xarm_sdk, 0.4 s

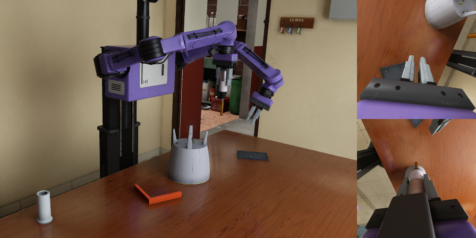R 499 35 382, 1 -1 -100, 100 2 1, 35. L 589 143 211, -26 -37 -89, -91 -22 36, 15. Base. Camera 1289 -1297 619, -59 77 -26, 79 62 4
right.set_servo_cartesian([498.7, 34.6, 382.1, 179.5, 0.3, 91.2])
right.set_gripper_position(320)
left.set_servo_cartesian([589.0, 142.6, 210.6, 158.0, -16.3, -70.0])
left.set_gripper_position(133)
base.move(0.0, 0.0, 0.0)

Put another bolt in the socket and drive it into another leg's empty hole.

right.set_servo_cartesian([498.2, 35.4, 377.8, 179.4, 0.3, 91.2])
right.set_gripper_position(225)
left.set_servo_cartesian([554.3, 215.0, 140.2, 167.7, -4.2, -59.3])
